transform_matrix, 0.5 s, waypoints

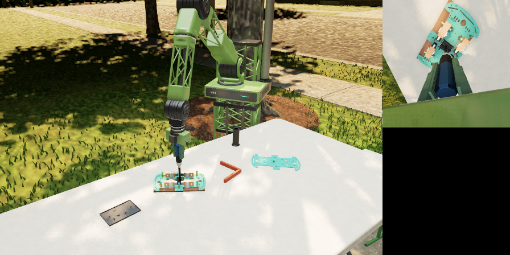R 827 27 909, 1 0 -100, 22 98 0, 28. Base. Camera 1951 667 1641, -81 -41 -41, -44 90 -2
matrix: -0.976 0.216 0.006 0.827 0.216 0.976 -0.004 0.027 -0.006 -0.003 -1.000 0.909; gripper: 0.028
base: 0.000 0.000 0.000

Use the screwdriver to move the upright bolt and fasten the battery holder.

matrix: -0.976 0.217 0.004 0.826 0.217 0.976 -0.002 0.028 -0.005 -0.001 -1.000 0.904; gripper: 0.015
